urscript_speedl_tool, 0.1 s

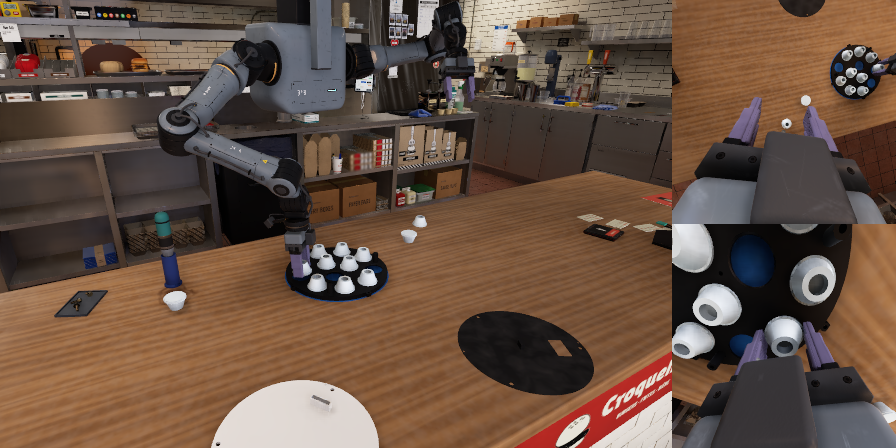R -98 556 1019, 7 100 -2, -22 -1 -97, 54. L 398 121 1354, 4 86 -50, -100 0 -7, 62. Base. Camera 597, 0 38 92, 100 0 0

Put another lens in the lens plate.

speedl(in_tool([-0.005, -0.001, 0.028, -0.02, 0.06, 0.00]), a=5) # right
rq_move(153) # right
speedl(in_tool([0.000, 0.000, 0.000, 0.00, 0.00, 0.00]), a=5) # left
rq_move(88) # left
set_base([0.000, 0.000, 0.00])
